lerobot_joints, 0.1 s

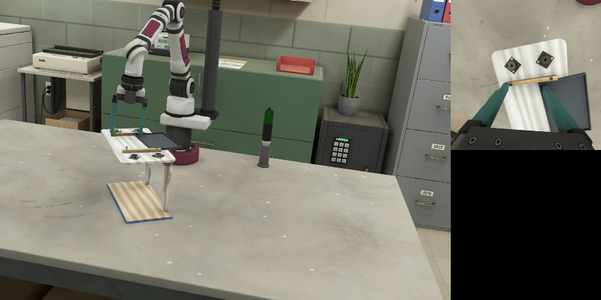R joints 7 19 101 -24 68 -42, 387 -63 210, 3 -8 -100, -32 94 -9, 74. Camera 1778 473 669, -94 -15 -32, -19 98 9
{"j1.pos": 6.7, "j2.pos": 18.8, "j3.pos": 100.9, "j4.pos": -23.6, "j5.pos": 68.4, "j6.pos": -41.8, "grip.pos": 92}

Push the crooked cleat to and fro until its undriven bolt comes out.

{"j1.pos": 6.9, "j2.pos": 18.9, "j3.pos": 100.7, "j4.pos": -23.6, "j5.pos": 68.5, "j6.pos": -42.0, "grip.pos": 72}
